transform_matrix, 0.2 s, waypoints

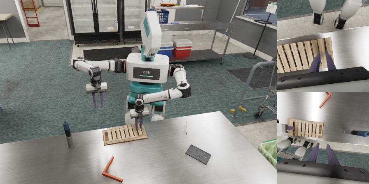R 431 -299 263, 0 0 -100, 32 -95 0, 32. L 384 -23 50, -1 1 -100, -34 94 1, 23. Base. Camera 1392 60 1035, -83 -8 -55, -11 99 3
right matrix: 0.948 0.318 0.004 0.431 0.318 -0.948 -0.001 -0.299 0.003 0.002 -1.000 0.263; gripper: 0.032
left matrix: -0.940 -0.342 -0.013 0.384 -0.342 0.940 0.008 -0.023 0.010 0.012 -1.000 0.050; gripper: 0.023
base: 0.000 0.000 0.000

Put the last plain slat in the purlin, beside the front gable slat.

right matrix: 0.949 0.316 -0.003 0.431 0.316 -0.949 0.006 -0.299 -0.001 -0.007 -1.000 0.263
left matrix: -0.939 -0.343 -0.013 0.384 -0.343 0.939 0.008 -0.023 0.009 0.012 -1.000 0.048; gripper: 0.000
